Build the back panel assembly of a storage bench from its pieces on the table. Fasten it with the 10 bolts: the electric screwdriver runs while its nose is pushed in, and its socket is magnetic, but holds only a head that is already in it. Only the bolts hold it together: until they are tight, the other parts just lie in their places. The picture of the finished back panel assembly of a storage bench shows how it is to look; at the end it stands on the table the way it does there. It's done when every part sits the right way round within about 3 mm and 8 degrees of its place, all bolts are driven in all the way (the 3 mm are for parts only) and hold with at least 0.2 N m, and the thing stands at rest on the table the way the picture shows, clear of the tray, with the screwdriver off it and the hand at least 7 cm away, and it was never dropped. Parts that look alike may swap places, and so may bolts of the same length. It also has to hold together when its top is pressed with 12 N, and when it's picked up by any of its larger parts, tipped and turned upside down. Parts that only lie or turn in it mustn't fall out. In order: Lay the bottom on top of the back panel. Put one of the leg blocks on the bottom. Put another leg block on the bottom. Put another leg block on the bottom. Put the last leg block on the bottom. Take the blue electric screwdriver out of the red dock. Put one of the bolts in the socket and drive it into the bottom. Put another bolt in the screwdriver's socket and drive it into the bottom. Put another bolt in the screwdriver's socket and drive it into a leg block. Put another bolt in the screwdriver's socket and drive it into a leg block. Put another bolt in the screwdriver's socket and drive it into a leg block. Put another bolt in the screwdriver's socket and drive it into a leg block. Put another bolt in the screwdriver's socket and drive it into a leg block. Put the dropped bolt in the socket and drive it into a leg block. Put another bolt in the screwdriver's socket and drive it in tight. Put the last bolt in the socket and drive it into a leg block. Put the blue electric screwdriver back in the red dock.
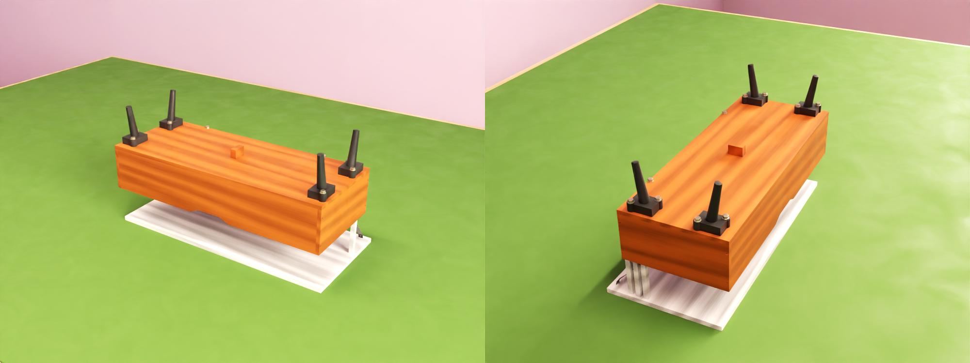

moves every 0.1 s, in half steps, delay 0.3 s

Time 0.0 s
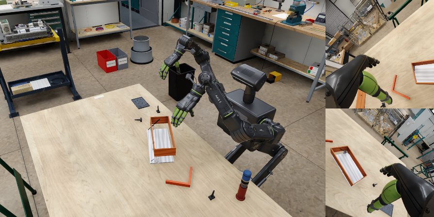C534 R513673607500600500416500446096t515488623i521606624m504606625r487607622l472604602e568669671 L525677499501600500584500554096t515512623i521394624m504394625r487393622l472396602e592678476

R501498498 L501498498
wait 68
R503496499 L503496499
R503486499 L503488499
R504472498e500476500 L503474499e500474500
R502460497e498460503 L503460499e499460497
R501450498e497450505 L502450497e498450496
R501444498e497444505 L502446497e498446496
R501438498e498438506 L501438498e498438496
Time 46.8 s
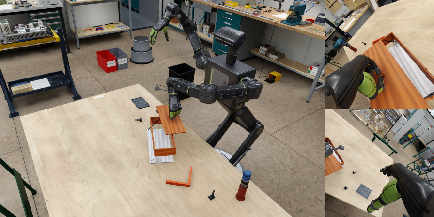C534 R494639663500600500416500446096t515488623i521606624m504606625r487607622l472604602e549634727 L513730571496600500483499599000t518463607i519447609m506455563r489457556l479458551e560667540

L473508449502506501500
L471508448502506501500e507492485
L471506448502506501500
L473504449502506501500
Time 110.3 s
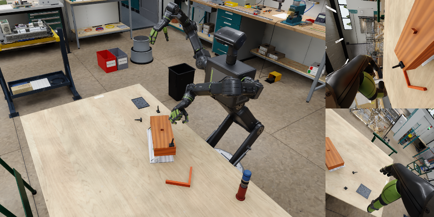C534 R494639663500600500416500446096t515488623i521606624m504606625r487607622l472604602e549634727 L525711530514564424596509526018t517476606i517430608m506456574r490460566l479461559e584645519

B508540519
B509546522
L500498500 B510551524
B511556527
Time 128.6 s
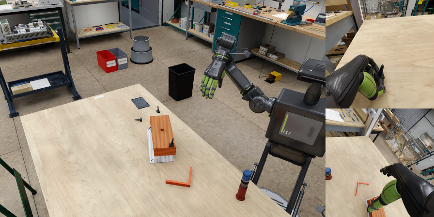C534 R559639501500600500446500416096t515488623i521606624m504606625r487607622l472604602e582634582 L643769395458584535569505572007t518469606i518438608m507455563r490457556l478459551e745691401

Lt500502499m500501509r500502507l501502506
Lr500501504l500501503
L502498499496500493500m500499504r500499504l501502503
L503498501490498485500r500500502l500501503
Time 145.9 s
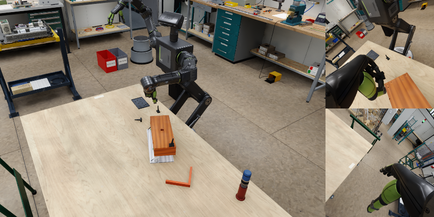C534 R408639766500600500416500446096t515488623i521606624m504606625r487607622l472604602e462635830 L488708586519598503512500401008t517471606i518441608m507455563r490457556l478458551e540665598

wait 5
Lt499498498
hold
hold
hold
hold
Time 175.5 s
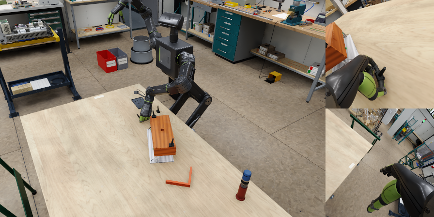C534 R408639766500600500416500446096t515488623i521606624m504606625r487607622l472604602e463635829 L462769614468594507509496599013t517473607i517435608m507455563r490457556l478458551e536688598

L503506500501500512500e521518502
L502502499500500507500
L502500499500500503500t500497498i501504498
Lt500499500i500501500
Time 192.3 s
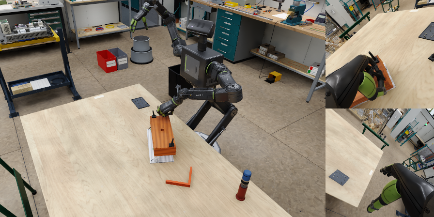C534 R456639723500600500416500446096t515488623i521606624m504606625r487607622l472604602e511635786 L505738589498598518599499512013t517473607i517434608m507455563r490457556l479458550e599673554

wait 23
L502504499
L500514497
L500516497
L500508497500502503500
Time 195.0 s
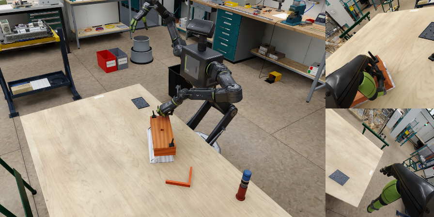C534 R456639723500600500416500446096t515488623i521606624m504606625r487607622l472604602e511635786 L505738589498598518599500512013t517473607i517434608m507455563r490457556l479458550e599673554

L502502499t500497499i500503499m500500501l500500501
L502502499500500500500t500500501i500498500r500500501
Lt500506501i499492501m500501503r500501503l501501502
Lt499510501i498490500m500501506r500501505l501501504
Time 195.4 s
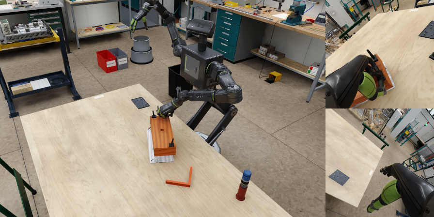C534 R456639723500600500416500446096t515488623i521606624m504606625r487607622l472604602e511635786 L505741588497598518599501511012t517473606i518436607m507455563r490457556l478458550e599674553

Lt499508501i499492500m500502507r500501505l500501504
Lt499506500m500501507r500501506l500501505
Lt499504500m500500505r500501505l500501504
Li500501500l501501504
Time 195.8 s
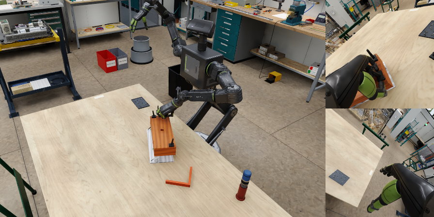C534 R456639723500600500416500446096t515488623i521606624m504606625r487607622l472604602e511635786 L505741588498598518599500512021t517478607i516427608m507456567r490458560l479459554e599674553

Li500501500
Lt500502500m500500501
Lt501502500r500500501
Lt501501500
hold
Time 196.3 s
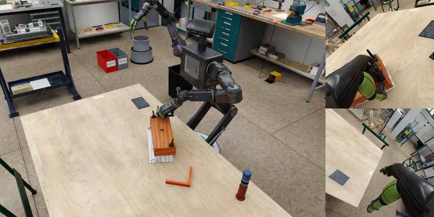C534 R456639723500600500416500446096t515488623i521606624m504606625r487607622l472604602e511635786 L505741588498598518599500512025t516482606i516426608m507457574r490459566l479461560e599674553

Lt501501500
L501500502t501501500
Lt502500500
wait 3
Lt500500499
hold
Lt499499500
Li500499500
Lt498500500
hold
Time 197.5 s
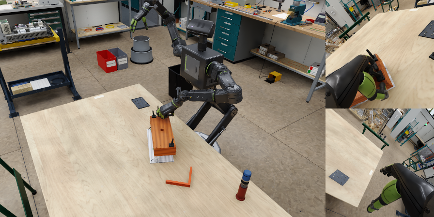C534 R456639723500600500416500446096t515488623i521606624m504606625r487607622l472604602e511635786 L505741588497598518599500512024t518481606i516426607m507457574r490459566l479461560e599674553

Lt499500500
Lt499500501
Lt499499501i500502500
Lt500497500i501505499m500500498r500500498l500500498
Lt501500500i500500501m499500500r499500500l499500500
Li500498500m500500501
Lt500502500r500500501l500500501
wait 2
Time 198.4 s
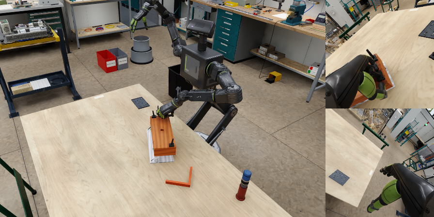C534 R456639723500600500416500446096t515488623i521606624m504606625r487607622l472604602e511635786 L505741588498598518599500512022t517479606i517428607m506457573r490460565l479461559e599674553

hold
hold
hold
hold
Lt500501501
hold
hold
hold
hold
hold
Lt500501500
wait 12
Lt501501500
hold
hold
Lt501501500
hold
hold
Lt501500500
hold
Lt502500500
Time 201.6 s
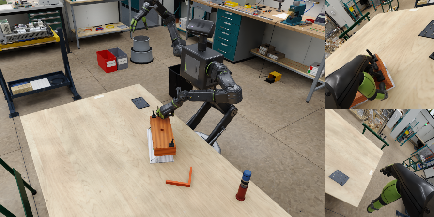C534 R456639723500600500416500446096t515488623i521606624m504606625r487607622l472604602e511635786 L505741588498598518599500512025t519481606i517425607m507457575r490459566l479461560e599674553

hold
Lt499500500
Lt497499500
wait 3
Lt499500500
hold
hold
Lt499501501
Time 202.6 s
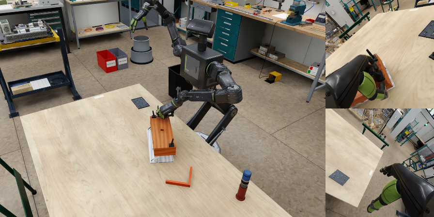C534 R456639723500600500416500446096t515488623i521606624m504606625r487607622l472604602e511635786 L505741588498598518599500512024t517480606i517425607m507457575r490459566l479461560e599674553

hold
hold
hold
Lt499501500
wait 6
Lt500500501
hold
hold
hold
hold
hold
Lt501500500
hold
hold
hold
hold
L500492500
L500474500t501501500e503484500
L500456500t500501500
L500446500t499500500
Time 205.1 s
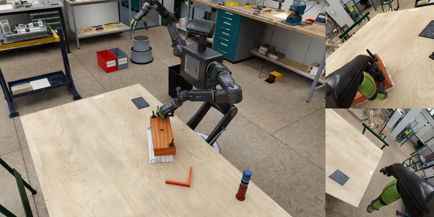C534 R456639723500600500416500446096t515488623i521606624m504606625r487607622l472604602e511635786 L505740588498598518599500512024t517480606i517425607m507457575r490459566l479461560e599674553

L500448507i500501500
L499450518500498500500t499497500i500503500m500500498r500500499l500500499
L491464539500494500500t500494499i500505499m500500497r500500497l500500497
L484490566500492500500t501494499i501506499m500500497e448480503
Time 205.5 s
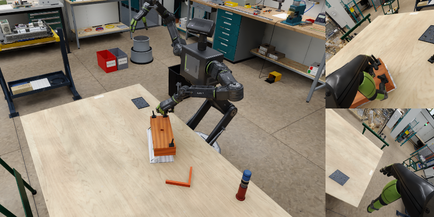C534 R456639723500600500416500446096t515488623i521606624m504606625r487607622l472604602e511635787 L505731589497598518599500512025t517481606i517425607m507457575r490459566l479461560e600671554

L480514589500490497500t501495499m500500497r500500497l501500497
L478526593502490499500t501495499i501504499m500500497r500500497l501499498
L479532590500490500500t500496499i500503499m500500497r500500497l501499498
L481536586500490500500t499503501i499497502m500500504r500501503l500500504
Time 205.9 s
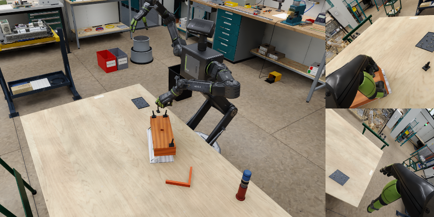C534 R456639723500600500416500446096t515488623i521606624m504606625r487607622l472604602e511635786 L502727600497598518599500516016t517475606i517431606m507457572r490459563l479461557e594667554

L481538583501490502500i499496502r500501503l500501504e398522527
L483542582503490500500
L486546579502490499500r500500502
L484552576500490500500l500500501
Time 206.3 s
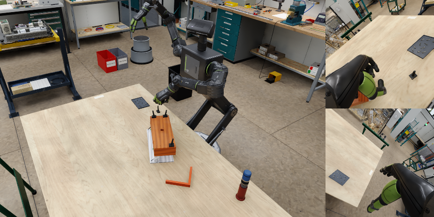C534 R456639723500600500416500446096t515488623i521606624m504606625r487607622l472604602e511635786 L497734619496598517597500524014t517473606i517432607m507457571r490460563l479460557e573669557

L485554568500492500500e418546550
L491552551500494500500r500499501
L495544534501496502500
L499534516
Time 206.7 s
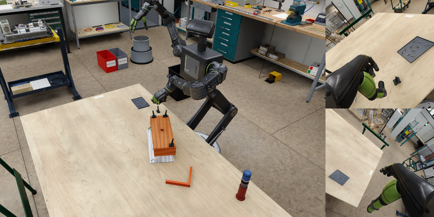C534 R456639723500600500416500446096t515488623i521606624m504606625r487607622l472604602e511635786 L493745637495598518595499531018t516476606i517430608m507457574r490460566l479461559e551677566

L502522503
hold
L502500499
hold
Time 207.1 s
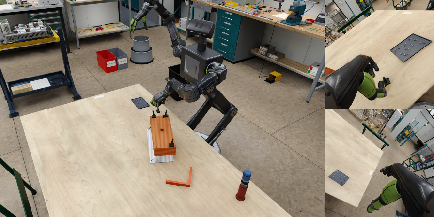C534 R456639723500600500416500446096t515488623i521606624m504606625r487607622l472604602e511635786 L492755643494598518594499534018t516476606i517430608m507457574r490460566l479461560e542686572

hold
hold
hold
hold
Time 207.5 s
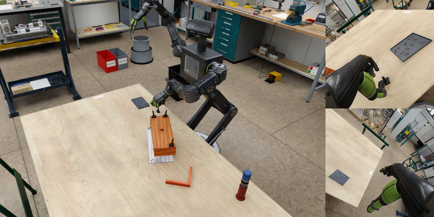C534 R456639723500600500416500446096t515488623i521606624m504606625r487607622l472604602e511635786 L492755643494598518594499533018t516476606i517430608m507457574r490460566l479461560e542687573

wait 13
L502506499
L503526498500498500500e496514505
L505544496
L506552498
L507550500
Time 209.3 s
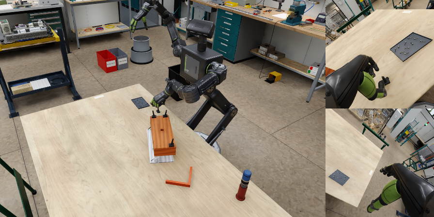C534 R456639723500600500416500446096t515488623i521606624m504606625r487607622l472604602e511635786 L492756643494598518594499534018t516476606i517430608m507457574r490460566l479461560e542687573

L506538498e499524508
L503524498
L502510499
hold
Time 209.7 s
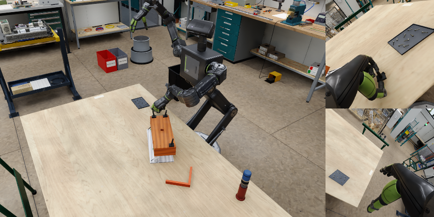C534 R456639723500600500416500446096t515488623i521606624m504606625r487607622l472604602e511635786 L493768643495598518594499534018t516476606i517430608m507457574r490460566l479461560e543695574

hold
Lt501495500i501505500
hold
Li501505500
Li500505500
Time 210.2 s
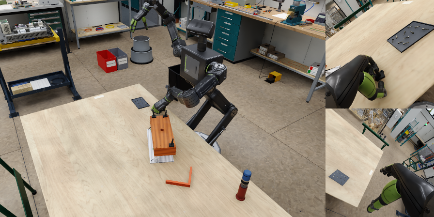C534 R456639723500600500416500446096t515488623i521606624m504606625r487607622l472604602e511635786 L493770643494598518594499534018t516476606i517430608m507457574r490460566l479461560e543696574

Lt500499500i500505500
Lt500499500i500505500
Lt500497500i500505500
Lt500500499i500501499
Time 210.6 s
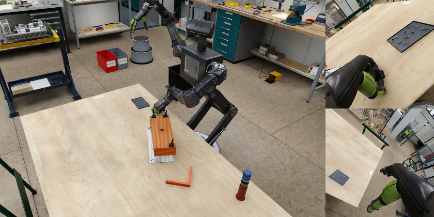C534 R456639723500600500416500446096t515488623i521606624m504606625r487607622l472604602e511635786 L493770643494598518594499534009t517471606i518437608m507457574r490460566l479461560e543696574

Lt500498498i500502498m500500499r500500498l500500499
Lt501495498i501505497m500500497r500500497l500500497
hold
Lt501494498i501506497m500500497r500500497l501500497
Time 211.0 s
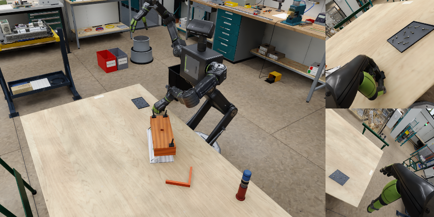C534 R456639723500600500416500446096t515488623i521606624m504606625r487607622l472604602e511635786 L493770643494598518594499534008t517471606i518439608m507457574r490460566l479461560e543696574

Li501507497m500500497r499500497l501500498
Lm500500497l500500498
Lm500500497r500500497l500500498
Lm500500497l500500498
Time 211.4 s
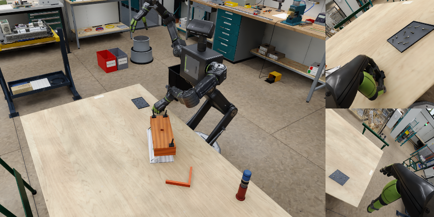C534 R456639723500600500416500446096t515488623i521606624m504606625r487607622l472604602e511635786 L493770643494598518594499534006t518469606i518439608m507456571r491460563l479461556e543696574

Lt499495498m500500497r500499497l500499498
Lm500500497r500499497l500499498
Lm500500497l500499498
Lm500499498r500499498
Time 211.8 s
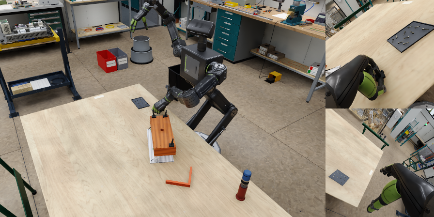C534 R456639723500600500416500446096t515488623i521606624m504606625r487607622l472604602e511635786 L493770643494598518594499534006t518469606i518439608m507456567r490460560l479461554e543696574

Ll500499499
Lm500499499r499499499
Lr499499499
hold
hold
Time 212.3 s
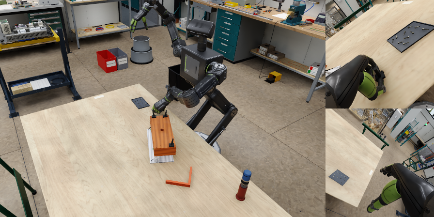C534 R456639723500600500416500446096t515488623i521606624m504606625r487607622l472604602e511635786 L493770643494598518594499534007t518469607i518439608m507455563r490458556l478459551e543696574

L502498499r500499500
L502482499
L500460497
L501434487498496501500e502454489
L502416476500492500500
L502410462500488500500
L503416446500484500500e535438470
